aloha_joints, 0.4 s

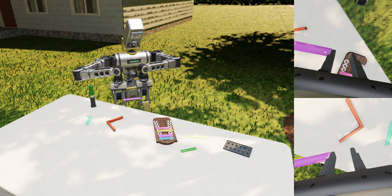R joints 86 51 -79 114 -90 100 70, 401 -204 174, 0 -3 -100, -13 -99 3, 38. L joints 95 10 -90 89 -86 92 72, 423 -19 174, 1 3 -100, 12 99 3, 38. Torso joints 357. Base. Camera 1775 -462 835, -85 29 -43, 33 94 -2
[1.653, 0.176, -1.566, 1.548, -1.503, 1.614, 1.249, 0.35, 1.499, 0.891, -1.373, 1.985, -1.565, 1.744, 1.224, 0.35, 0.357, 0.000, 0.000, 0.000]

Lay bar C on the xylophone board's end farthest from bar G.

[1.648, 0.185, -1.557, 1.562, -1.501, 1.595, 1.255, 0.36, 1.498, 0.880, -1.367, 1.981, -1.559, 1.727, 1.213, 0.36, 0.357, 0.011, 0.000, -0.033]
